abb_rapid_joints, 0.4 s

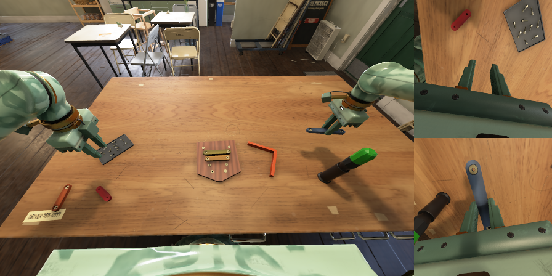R joints 112 64 -119 79 124 -88 -46, 512 -484 136, -1 -1 -100, 100 -10 -1, 20. L joints 50 67 -35 124 130 -135 9, 400 338 182, 0 0 -100, 100 4 0, 29. Torso joints 286. Base. Camera 161 -1 553, 60 -1 -80, -1 -100 0
T_ROB_R: MoveAbsJ [111.7,64.4,-119.3,79.2,123.9,-87.8,-46.3], vmax, fine, tool0;
T_ROB_R: g_MoveTo 20.2;
T_ROB_L: MoveAbsJ [50.1,66.5,-34.8,123.6,129.9,-135.1,9.1], vmax, fine, tool0;
T_ROB_L: g_MoveTo 29.2;
Set_torso [286.2];
Set_base [0.0,0.0,0.0];

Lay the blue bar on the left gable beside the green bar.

T_ROB_R: MoveAbsJ [112.2,56.0,-122.1,86.2,125.3,-86.1,-34.7], vmax, fine, tool0;
T_ROB_R: g_MoveTo 16.4;
T_ROB_L: MoveAbsJ [50.5,66.8,-34.8,123.8,130.3,-135.2,9.4], vmax, fine, tool0;
Set_torso [284.4];
